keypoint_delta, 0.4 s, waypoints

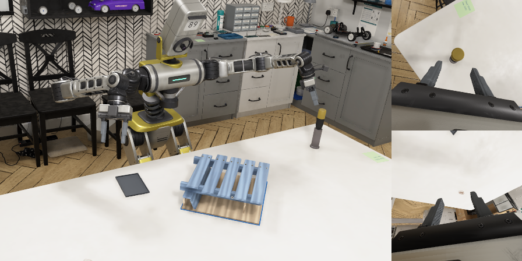R -239 691 1353, 0 84 -54, 99 -6 -9, 60. L 625 699 1921, 43 90 -10, -23 0 -97, 64. Base. Camera 944, 3 42 90, 100 -7 0

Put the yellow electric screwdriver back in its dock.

R500500500 L499499500500500500500499500 B500500500
